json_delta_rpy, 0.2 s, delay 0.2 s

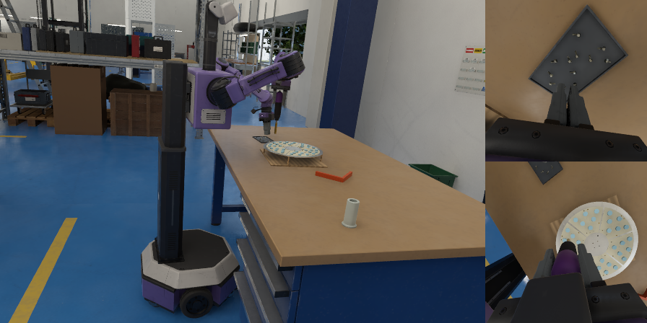R 433 41 283, 9 24 -97, 94 -35 0, 37. L 497 314 54, 9 -14 -99, 83 56 0, 8. Base. Camera -311 -1701 523, 30 91 -29, 95 -29 8

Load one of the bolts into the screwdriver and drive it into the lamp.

{"right": {"grip": 0.00}, "left": {"position": {"x": -2.5, "y": 1.3, "z": -1.7}, "rotation": {"roll": -0.1, "pitch": -0.2, "yaw": -16.1}, "grip": 0.10}}
